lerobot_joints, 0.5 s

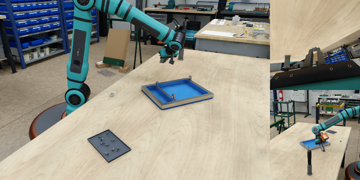R joints -16 6 112 40 83 -125, 557 290 83, -43 54 -72, -79 -61 1, 14. Base. Camera 812 -1023 518, -29 85 -44, 94 33 0
{"j1.pos": -15.9, "j2.pos": 6.0, "j3.pos": 112.2, "j4.pos": 40.1, "j5.pos": 83.3, "j6.pos": -124.6, "grip.pos": 13, "forward.pos": 0.0, "left.pos": 0.0, "turn_left.pos": 0.0}

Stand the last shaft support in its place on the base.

{"j1.pos": -13.7, "j2.pos": 0.7, "j3.pos": 115.1, "j4.pos": 39.8, "j5.pos": 69.2, "j6.pos": -106.2, "grip.pos": 0, "forward.pos": 0.0, "left.pos": 0.0, "turn_left.pos": 0.0}
